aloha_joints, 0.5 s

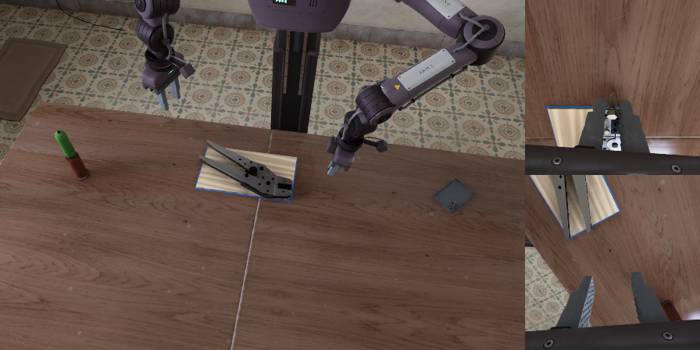R joints 129 61 -124 117 -84 16 74, 421 -293 342, 0 0 -100, 92 -39 0, 38. L joints 78 50 -102 106 -62 -7 48, 427 158 140, 1 -20 -98, 100 -8 3, 14. Torso joints 816. Base. Camera 1206 58 1170, -58 -8 -81, -15 99 1
[1.363, 0.875, -1.779, 1.856, -1.078, -0.120, 0.843, 0.12, 2.257, 1.073, -2.158, 2.037, -1.459, 0.287, 1.287, 0.35, 0.816, 0.000, 0.000, 0.000]

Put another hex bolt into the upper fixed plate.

[1.208, 0.683, -1.736, 1.638, -0.806, 0.010, 0.826, 0.00, 2.269, 1.072, -2.152, 2.037, -1.471, 0.300, 1.286, 0.35, 0.810, 0.000, 0.000, 0.000]
